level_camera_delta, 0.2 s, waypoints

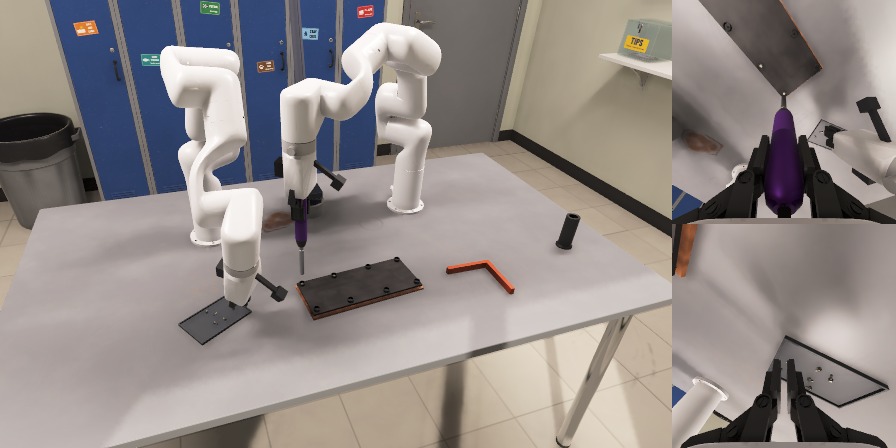R -208 752 856, -12 93 34, -33 29 -90, 6. L -73 565 961, 0 100 -1, -28 -1 -96, 30. Camera 816, 1 54 84, 100 -2 0

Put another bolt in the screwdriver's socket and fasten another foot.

R482500495494513514502 L500499500500500500470
